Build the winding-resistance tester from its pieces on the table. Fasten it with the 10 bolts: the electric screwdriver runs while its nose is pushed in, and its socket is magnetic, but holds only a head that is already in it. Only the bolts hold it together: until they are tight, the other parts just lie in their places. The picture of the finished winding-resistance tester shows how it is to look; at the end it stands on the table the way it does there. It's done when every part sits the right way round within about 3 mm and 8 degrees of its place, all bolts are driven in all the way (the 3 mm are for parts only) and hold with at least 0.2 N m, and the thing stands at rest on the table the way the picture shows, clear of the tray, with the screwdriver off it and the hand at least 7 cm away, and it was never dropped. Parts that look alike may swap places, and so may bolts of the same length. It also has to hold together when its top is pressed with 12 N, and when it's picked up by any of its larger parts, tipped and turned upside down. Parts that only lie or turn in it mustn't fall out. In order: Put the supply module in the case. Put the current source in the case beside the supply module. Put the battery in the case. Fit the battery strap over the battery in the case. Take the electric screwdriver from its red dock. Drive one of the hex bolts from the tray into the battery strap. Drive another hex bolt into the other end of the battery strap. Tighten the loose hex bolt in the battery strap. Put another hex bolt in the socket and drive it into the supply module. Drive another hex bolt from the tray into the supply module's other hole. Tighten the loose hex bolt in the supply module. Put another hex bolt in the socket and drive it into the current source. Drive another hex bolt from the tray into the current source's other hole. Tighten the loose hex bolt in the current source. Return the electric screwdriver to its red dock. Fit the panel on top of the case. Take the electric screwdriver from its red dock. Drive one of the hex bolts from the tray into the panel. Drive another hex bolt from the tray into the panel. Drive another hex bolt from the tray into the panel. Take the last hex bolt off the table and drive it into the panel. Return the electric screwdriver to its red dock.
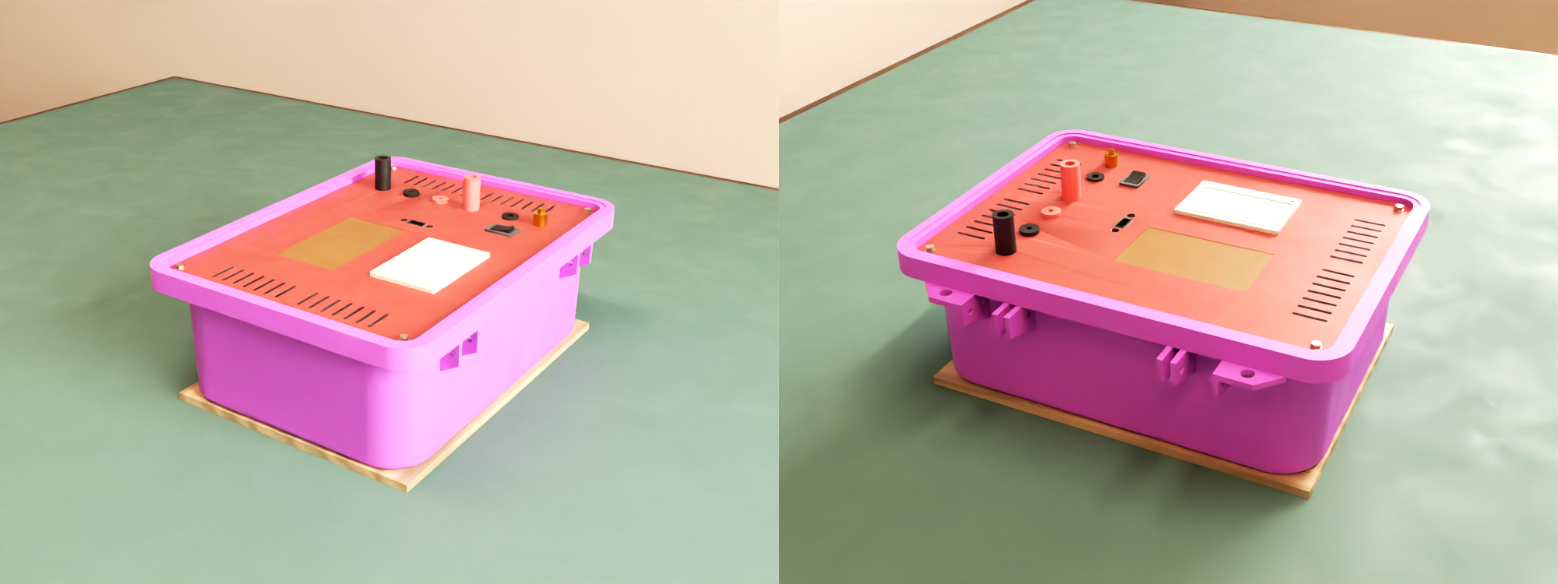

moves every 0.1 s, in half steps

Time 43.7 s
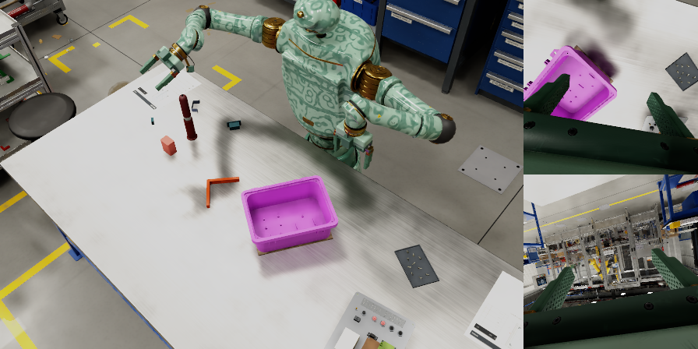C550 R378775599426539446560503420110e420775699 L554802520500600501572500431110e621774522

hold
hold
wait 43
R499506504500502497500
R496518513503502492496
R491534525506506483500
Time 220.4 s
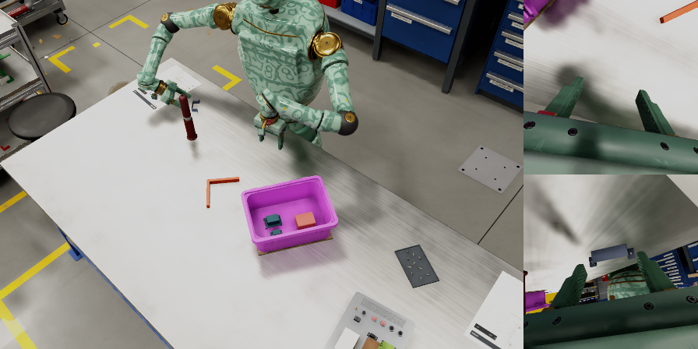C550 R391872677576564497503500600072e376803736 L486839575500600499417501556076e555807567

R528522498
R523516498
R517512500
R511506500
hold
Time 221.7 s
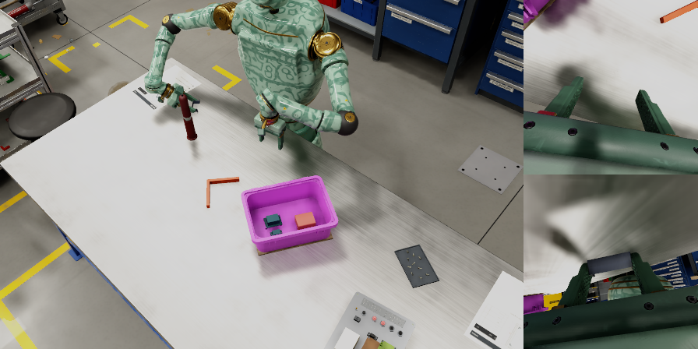C550 R397877677576565496504501600056e377805737 L486839575500600499417501556076e555807567

R500488500
R501478501
R500468500
R500460500
R500456500
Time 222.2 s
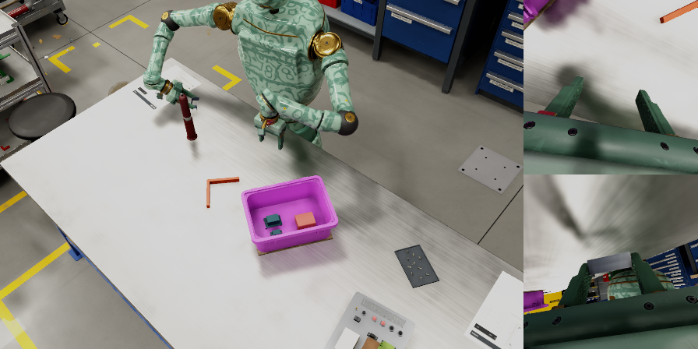C550 R397872677576565496504501600056e376801738 L486839575500600499417501556076e555807567

R501458501
R501468501
R501478501
R501488501
hold
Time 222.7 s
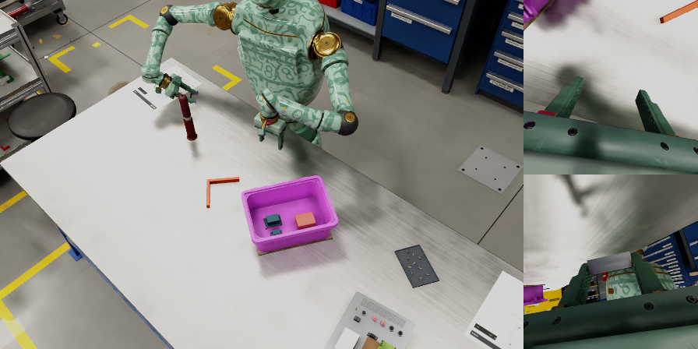C550 R398863677576565496504501600056e376796740 L486839575500600499417501556076e555807567

hold
hold
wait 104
R500496500 L500496500e504484496
R500484500 L501484501e511444492
R500468500e508484506 L501466501e516412493
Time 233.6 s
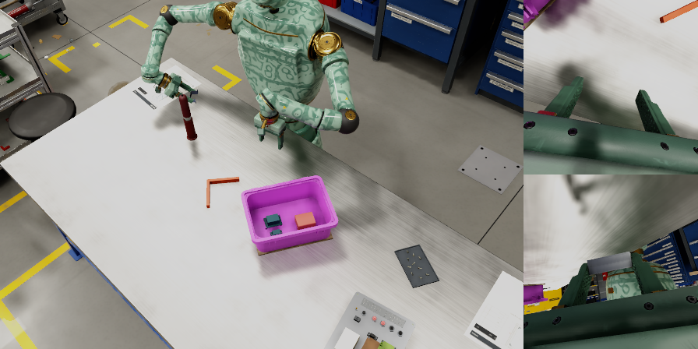C550 R397862677576565496504501600056e376795740 L486838575500600499417501556076e556802566

R501456501 L501452501e513402499
R503456503e513476507 L501452501e511410503
R500462500 L500462500e507428504
R500478500 L500478500e504450501
Re504504501 L500494500
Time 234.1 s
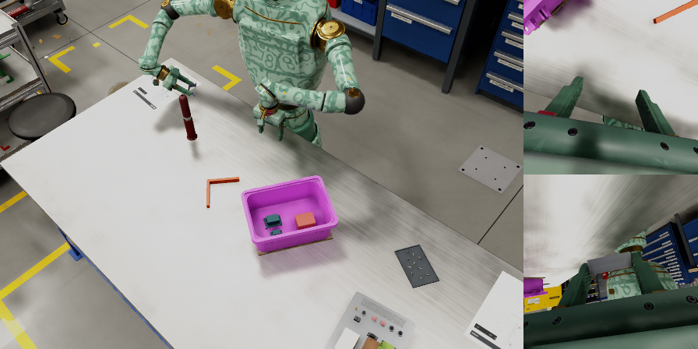C550 R397852677576565496504501600056e378789741 L487827575500600499417501556076e558780566

hold
hold
hold
hold
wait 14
R501496499500500503500
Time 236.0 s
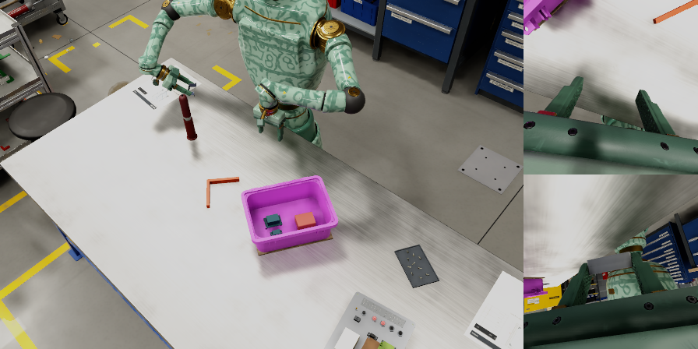C550 R397852677576565497504501600056e379790742 L486827575500600499417501556076e558780566

R504488493496496510500
R507474485493492521500
R510460476490486532500
R512444469487480544500
R512432463485476554500
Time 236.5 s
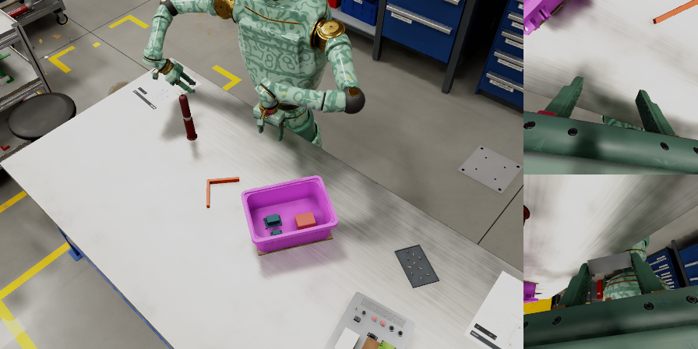C550 R399845673563578498495507600056e378785743 L486827575500600499417501556076e558780566

R516426459488472556500
R518424455491470556500
R513428456492470552500 L500500500
R511436462495474547500
R508450470497480537500
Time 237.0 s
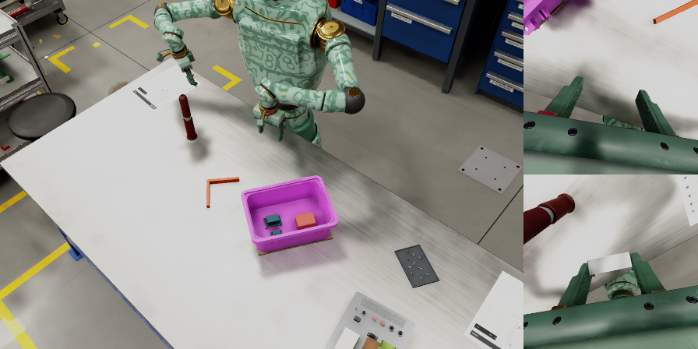C550 R403826662516599499465507593056e373787727 L486827575500600499417501556076e558780566

R506466480498486524500
R503480489500492514500
hold
hold
hold
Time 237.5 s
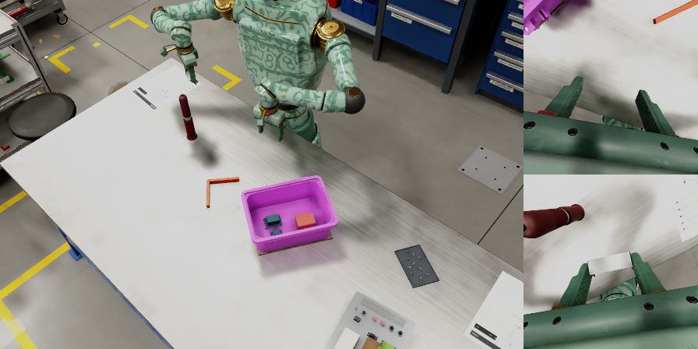C550 R403819658500600499456501590056e371785719 L486827575500600499417501556076e558780566

hold
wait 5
B500502500
B502508501
B504516502
B505525503
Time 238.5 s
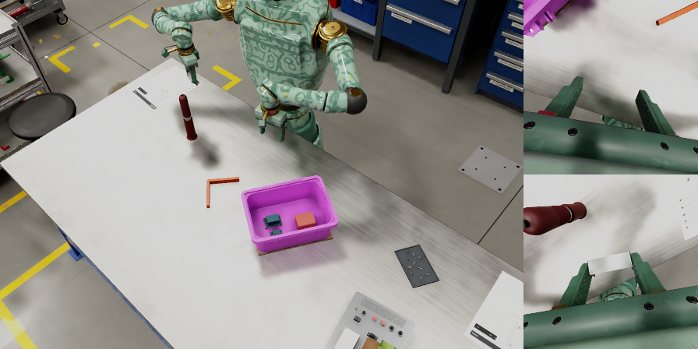C550 R406819655500600498456501590056e374785716 L489827573500600499417501555076e561780564

B506532504
B508539505
R501498501 B509546505
B510552506
B512558507
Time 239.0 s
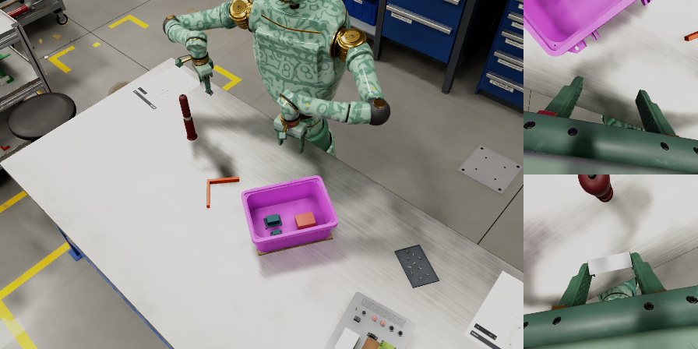C550 R423819637500600499454501589056e389785697 L508827556500600499416501554076e580780549

B513562508
B513565508
B513568508
B514569508
B514569508
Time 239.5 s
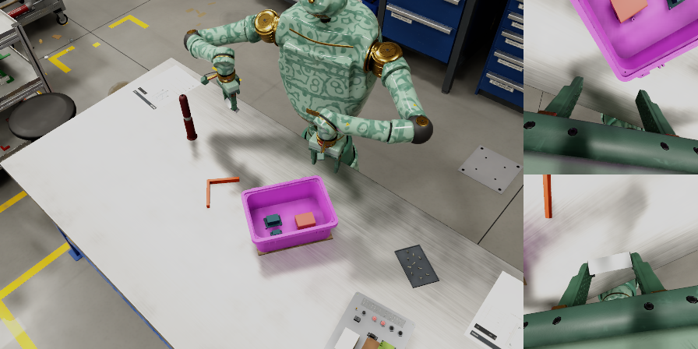C550 R448819612500600499452501588056e415785668 L534827533500600499414501552076e610780525

B514569508
B513567508
B513564508
B512560507
B511556507
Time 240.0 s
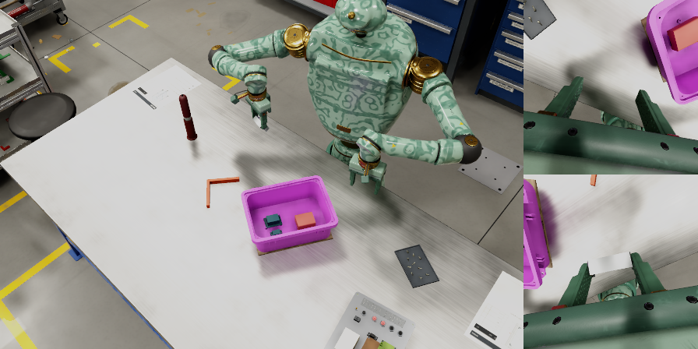C550 R479819582500600499449501586056e442785640 L568827506500600499413500549076e640780503

B510550506
B509544505
B508537505
B506530504
B504522503
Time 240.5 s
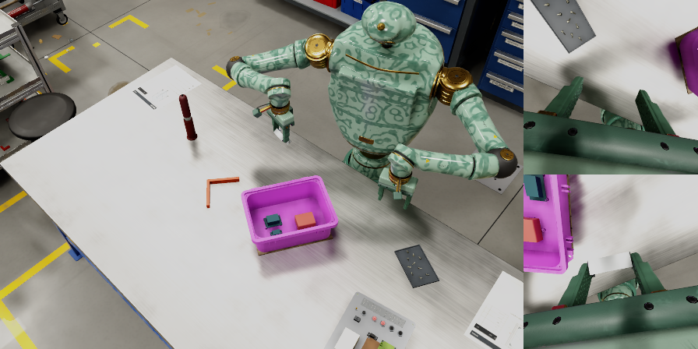C550 R497819565500600499448501585056e459785623 L588827491500600499412500547076e660780490

B503514502
hold
hold
hold
hold
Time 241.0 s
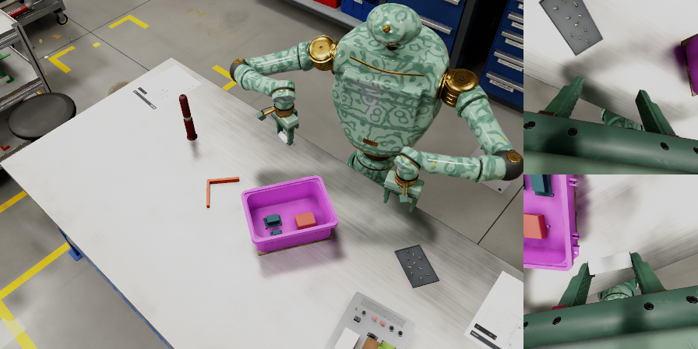C550 R500819562500600499447501585056e462785620 L591827489500600499412501547076e664780487

hold
hold
hold
hold
hold
hold
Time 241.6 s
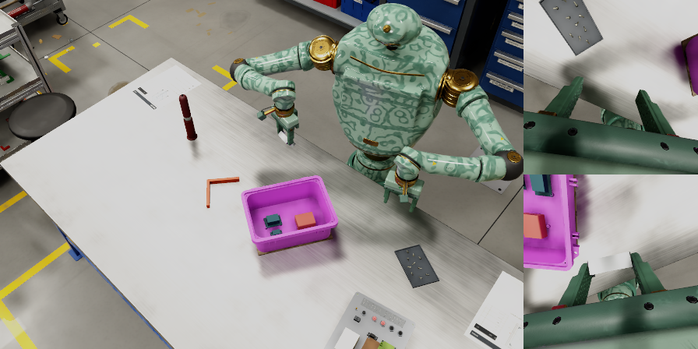C550 R500819562500600499447501585056e462785620 L591827489500600499412501547076e663780487

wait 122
R503502494
R507506485
R513512465
R519518445
R525524428499502501500
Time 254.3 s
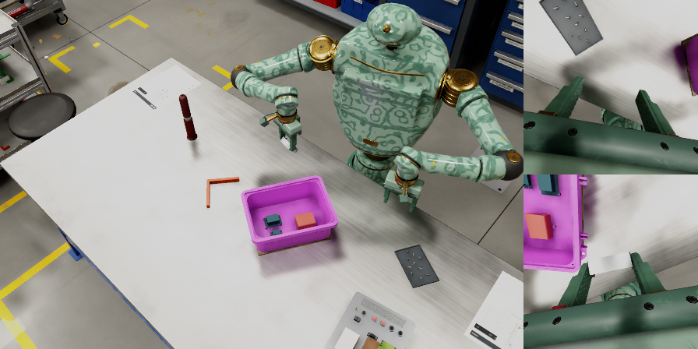C550 R503822555500600499447501585056e463789611 L591827489500600499412501547076e663780487

R531526414497502506500
R531528406496506515500
R528530403493512524500
R524530401487518535500
R523532403482522545500e551480395
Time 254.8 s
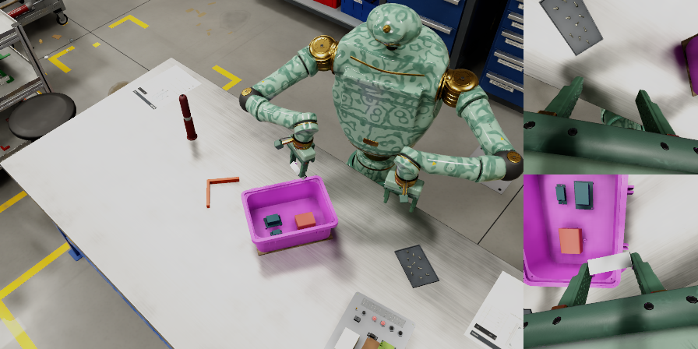C550 R510830530483598496455496589056e472793584 L591827489500600499412501547076e663780487

R521534407479522548500e558470396
R520534414477522548500e565470403
R517536428478520543500
R514538445480516536500
R510534465484510527500
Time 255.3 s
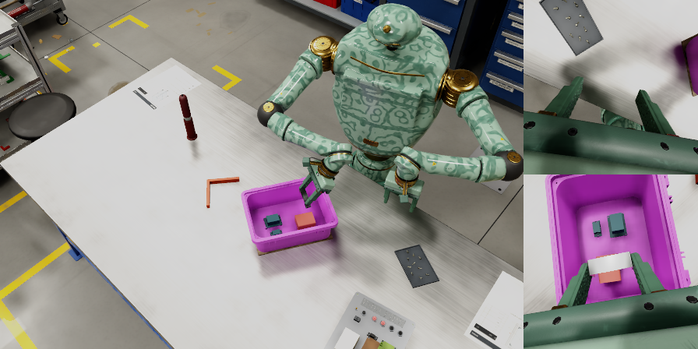C550 R515839510446583488473497596056e490788561 L591827488500600499412501547076e663780487

R506526480490506515500
R503516492
hold
hold
R499500501
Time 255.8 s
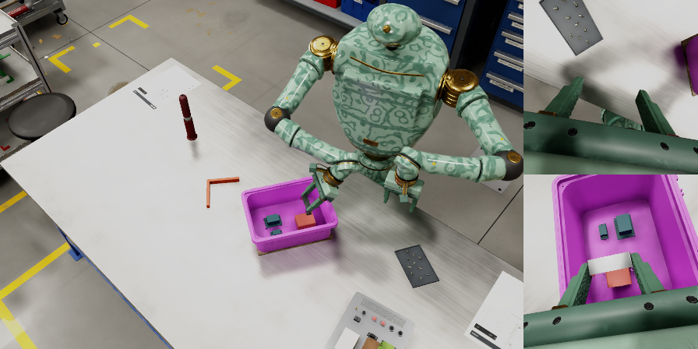C550 R516844506438577485477501597056e494791558 L591827489500600499412501547076e663780487

hold
R500500500499500501500
hold
R501498501
hold
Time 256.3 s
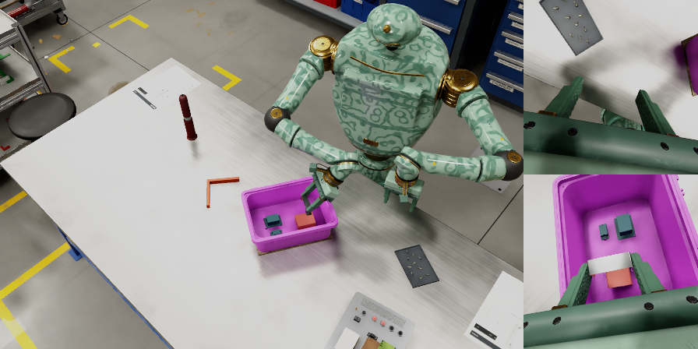C550 R516844506437576485477501597056e494791558 L591827489500600499412501547076e663780487

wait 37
R499504501
R499512501
R499526501
R500540500
R500548500
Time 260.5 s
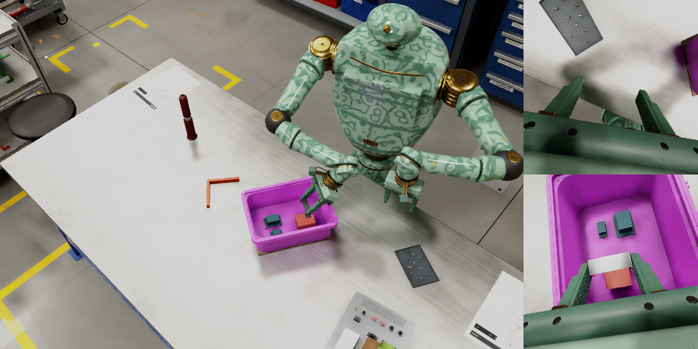C550 R515850506437576485477501597056e495795559 L591827489500600499412501547076e663780487

R501552501
R501546501
R500536503
R500524503
R501514501
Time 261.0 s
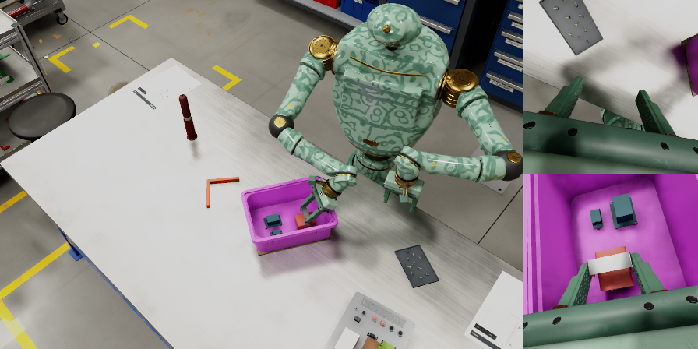C550 R515861506437576485477501597056e497802561 L591827488500600499412501547076e663780487

R501508501
hold
hold
hold
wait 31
R499506501
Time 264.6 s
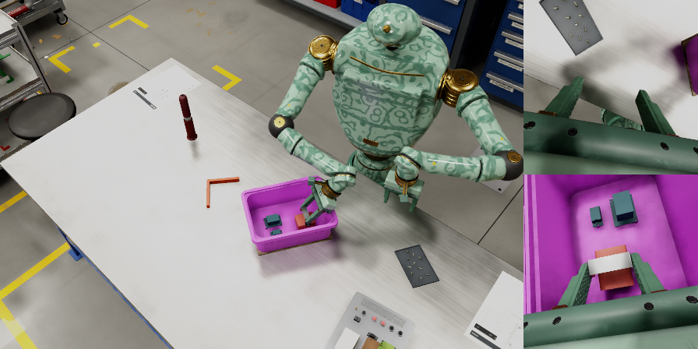C550 R515862506438577485477501597056e497802561 L591827489500600499412501547076e663780487

R499508501
R499514501
R499518501
R500500500500500500500
R499498501500500503500
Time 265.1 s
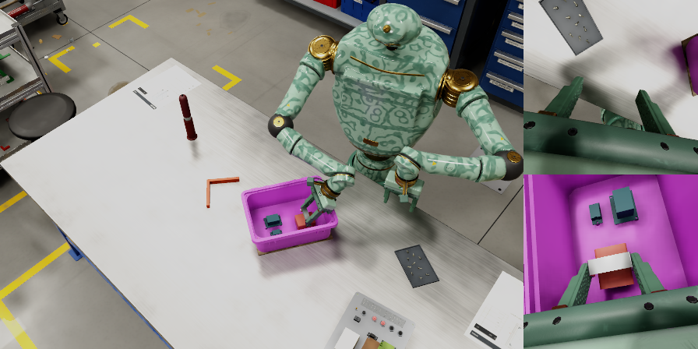C550 R516862506441579485477501597056e497803562 L591828488500600499412501547076e663780487

hold
hold
hold
hold
R500500500500500503500
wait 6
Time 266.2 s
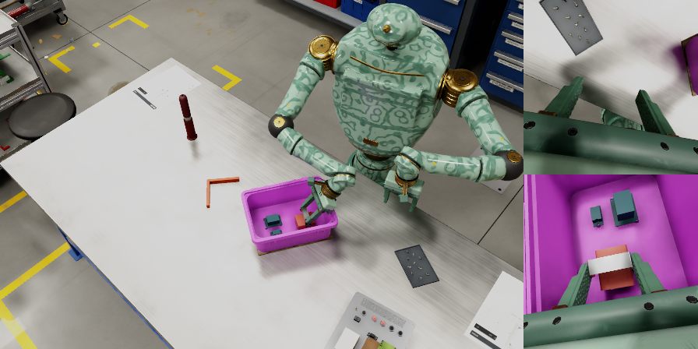C550 R515862506439578484477501597056e497802562 L591827489500600499412501547076e663780487

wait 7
R500502503499502504500
hold
R500506503
R501508501
hold
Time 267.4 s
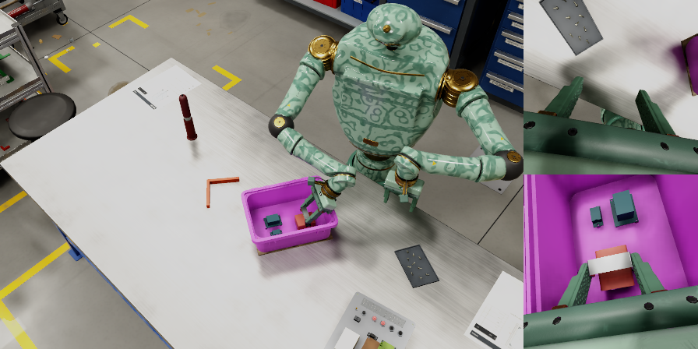C550 R515862506439577484477502597056e497802562 L591827489500600499412501547076e663780487

R500508503
hold
hold
R500506503500500506500
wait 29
R500508503
R500510503
R499514504500500508500
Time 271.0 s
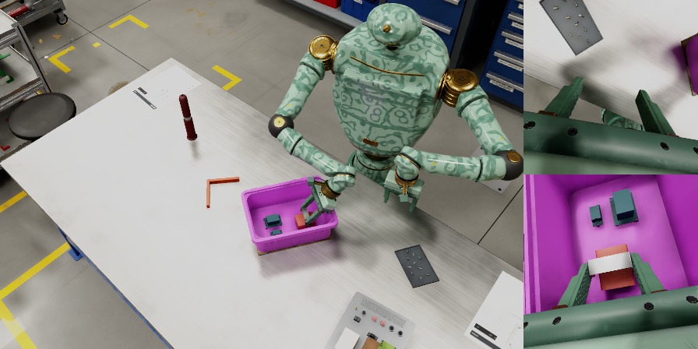C550 R515862506439578485477501597056e497803562 L591827489500600499412501547076e663780487

R499518504
R499522504500502508500
R500498500500500500500
hold
hold
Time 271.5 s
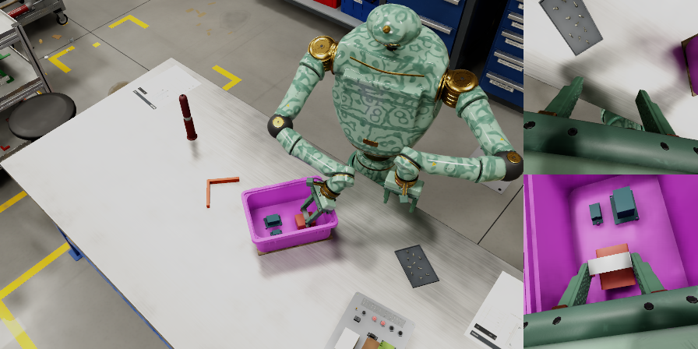C550 R515862506441579485477501597056e496802562 L591827488500600499412501547076e663780487

hold
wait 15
R500502500
R500504500
hold
R500506500
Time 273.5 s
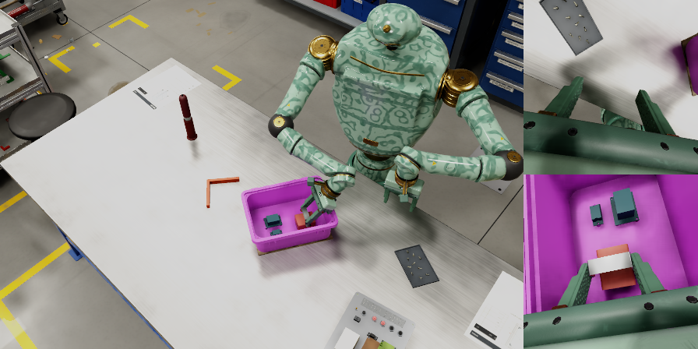C550 R516862506440578485477501597056e497803562 L591827489500600499412501547076e663780487

hold
R499506501
hold
hold
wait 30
R497506500
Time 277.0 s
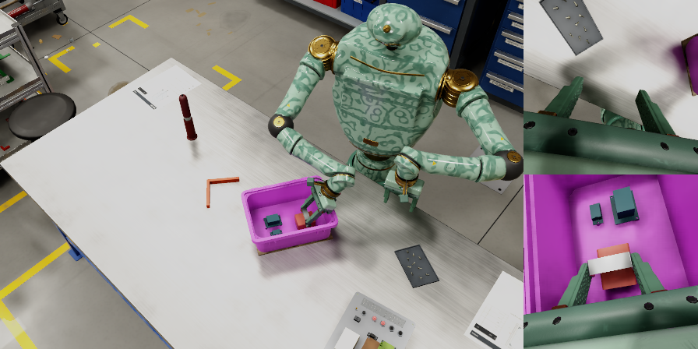C550 R516862506441579485477501597056e497803562 L591827489500600499412501547076e663780487

R497508500498502507500
R496510501
R496514501500502508500
R496518501
R500500500500500500500
